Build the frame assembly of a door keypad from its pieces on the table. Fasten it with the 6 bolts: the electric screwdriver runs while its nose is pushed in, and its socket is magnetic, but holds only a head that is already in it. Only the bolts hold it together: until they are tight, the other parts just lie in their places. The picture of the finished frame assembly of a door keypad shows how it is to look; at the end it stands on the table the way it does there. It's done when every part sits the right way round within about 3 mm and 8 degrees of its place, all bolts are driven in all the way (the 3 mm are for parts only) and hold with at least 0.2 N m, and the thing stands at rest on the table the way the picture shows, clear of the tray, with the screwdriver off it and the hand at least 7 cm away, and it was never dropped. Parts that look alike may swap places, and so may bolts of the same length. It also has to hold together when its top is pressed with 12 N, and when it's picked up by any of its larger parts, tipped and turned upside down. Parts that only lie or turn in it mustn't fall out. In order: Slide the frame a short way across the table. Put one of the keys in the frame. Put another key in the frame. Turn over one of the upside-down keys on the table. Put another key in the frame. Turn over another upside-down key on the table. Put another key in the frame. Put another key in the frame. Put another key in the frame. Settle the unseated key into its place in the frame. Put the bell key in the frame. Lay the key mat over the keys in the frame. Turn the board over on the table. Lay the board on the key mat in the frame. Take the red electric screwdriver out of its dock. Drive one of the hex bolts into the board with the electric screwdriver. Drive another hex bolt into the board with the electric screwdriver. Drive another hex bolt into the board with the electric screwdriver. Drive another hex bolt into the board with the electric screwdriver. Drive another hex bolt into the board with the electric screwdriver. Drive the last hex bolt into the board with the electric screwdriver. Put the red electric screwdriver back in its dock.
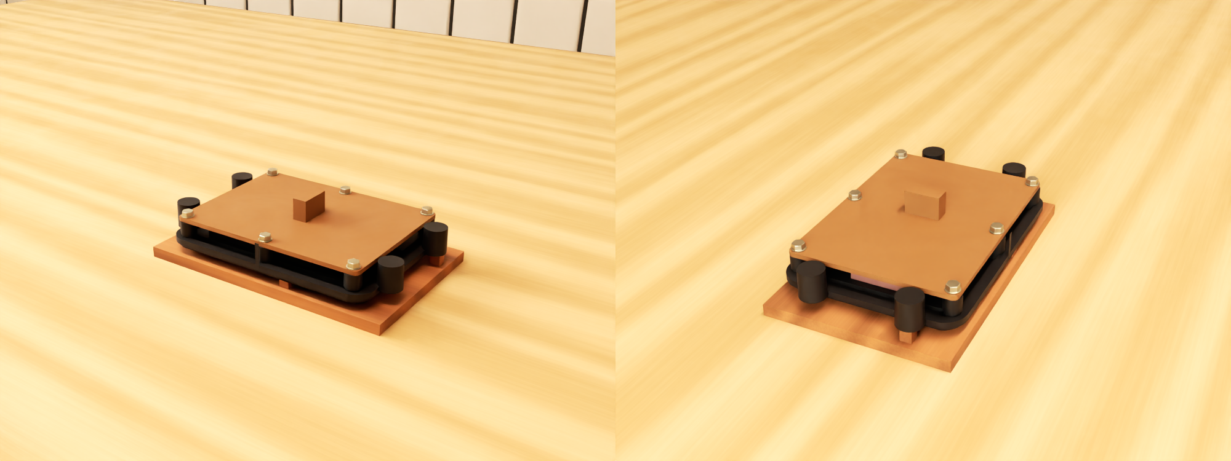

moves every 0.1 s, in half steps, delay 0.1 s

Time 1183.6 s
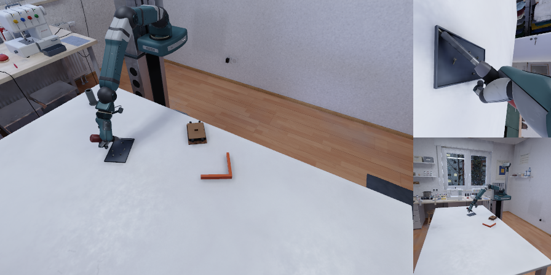C545 R384686421445582485545514412000t535564603i520538566m505539565e415580518

R497500516490510495500
R497502516490508495500
R497502516490508495500
R497502516490508495500
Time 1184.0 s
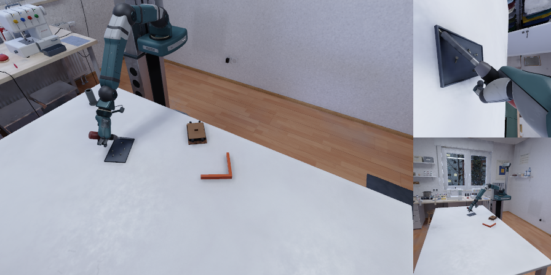C545 R383686424447583484537506407000t535564603i520538566m505539565e414577519

R497500516488508496500
R497500516488508496500
R497500516488506496500
R499500515486506496500
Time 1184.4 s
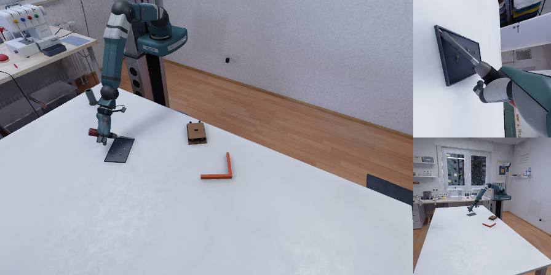C545 R381687428449584481530496405000t535564603i520538566m505539565e413575521

R501500510
R503500503496500499500i501509491
R504498501m501508493
R506496500
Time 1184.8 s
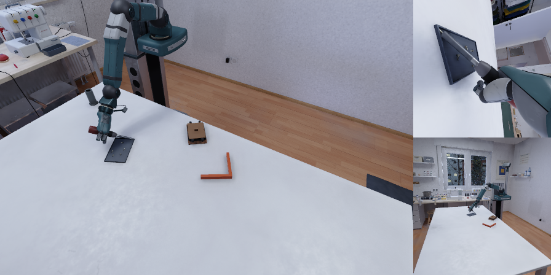C545 R380687430450584477526489404000t535564603i520538566m505539565e412575521

R506494498
R506494498m500508493
R508494497
R508494497
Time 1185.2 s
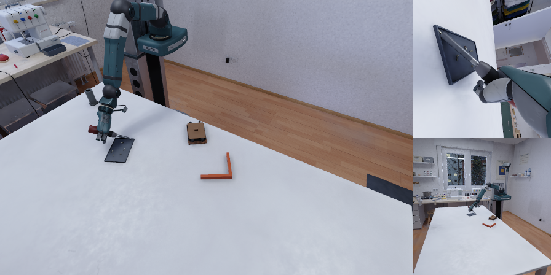C545 R381686430450584477526489404000t535564603i520539566m506539565e413574521

R503494497
hold
R500494500
R497494499
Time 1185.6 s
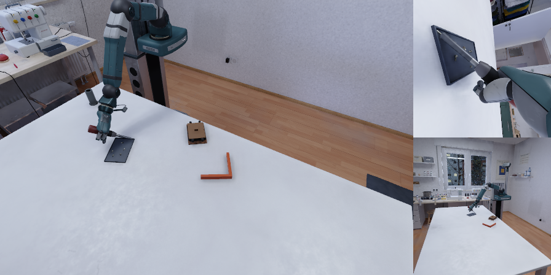C545 R381685429450583477526489404000t535564603i520539566m506539565e413574521

R497492499
R497490499
R499484498501498502500
R503478497498496505500
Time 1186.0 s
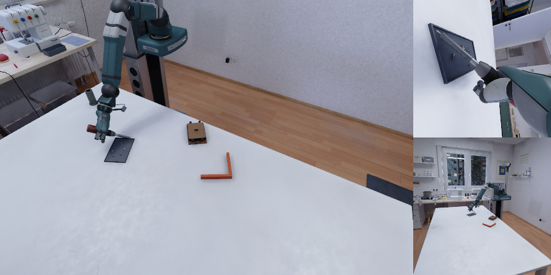C545 R380684429450583477526489404000t535564603i520539566m505539565e412573522

R510474492493492509500
R516472490491488516500
R520470491488484521500
R524468490487484524500
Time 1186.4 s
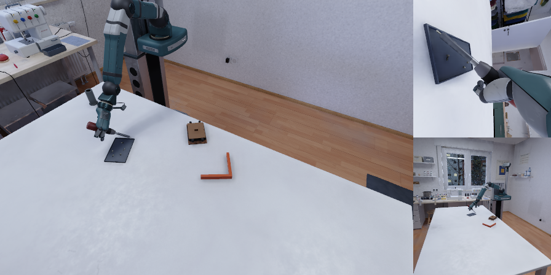C545 R381679427445578470533488406000t535564603i520539566m505539565e414571522

R526466491485484524500
R530468494485484524500
R531472498485486524500
R530472500486486526500
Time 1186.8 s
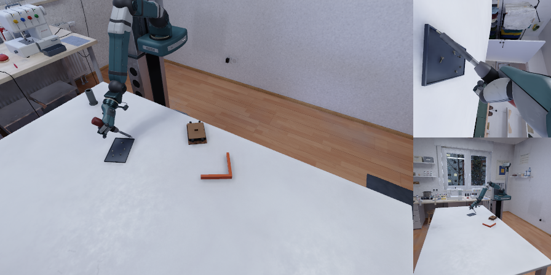C545 R386671425436562455547485413000t535564603i520539566m506539565e417568522

R533470503484486527500
R535470505484486527500
R534472507486488526500
R535474509484488527500
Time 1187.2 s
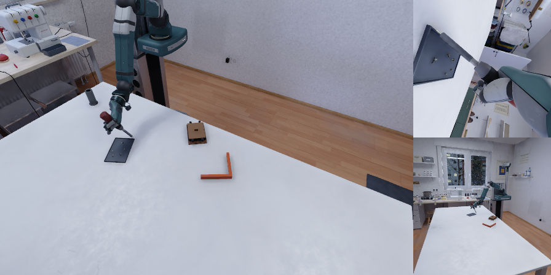C545 R393664425431543442558486420000t535564603i520539566m506539565e420567522

R536476511484490527500
R538480512483490525500
R536482513483492525500
R532486512484494522500
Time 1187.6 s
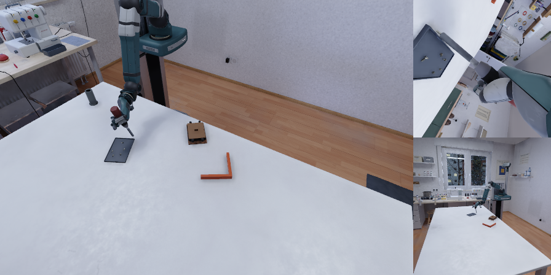C545 R401658427429520432567490427000t535564603i520539566m506539565e424567521

R527490512488494519500
R520492510490496514500
R511496507494498508500
R503498503
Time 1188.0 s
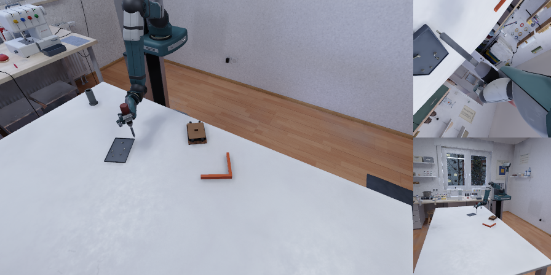C545 R407655429430503428571493430000t535564603i520539566m506539565e427570520

Ri502509492
hold
hold
hold
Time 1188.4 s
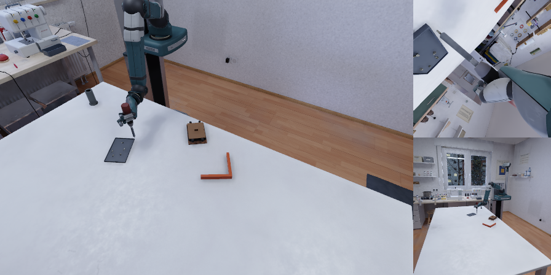C545 R407655429430501428572493431000t535564603i520539566m506539565e427570520

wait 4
Rm500508492
hold
Ri501509491
hold
hold
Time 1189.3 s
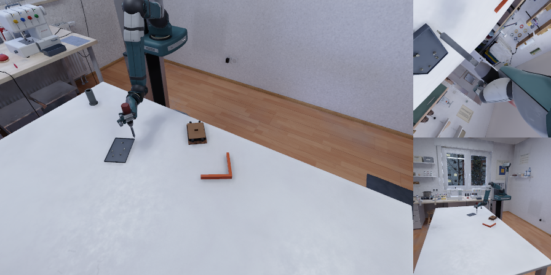C545 R407655429430501428572493431000t535564603i520539566m505539565e427570520

hold
hold
hold
hold
hold
